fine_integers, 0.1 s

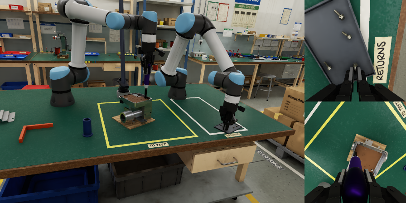R 372 58 295, 0 1 -100, 71 -71 -1, 34. L 624 454 31, 0 0 -100, 100 -2 0, 6. Camera 1445 -292 544, -88 32 -36, 32 95 7
37225,5803,29451,-28939,-12001,-44,3374,62435,45433,3051,-22370,-22034,67,557

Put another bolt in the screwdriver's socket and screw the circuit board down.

37201,5788,29039,-28950,-12005,-18,2385,62454,45693,3052,-22371,-22035,68,779
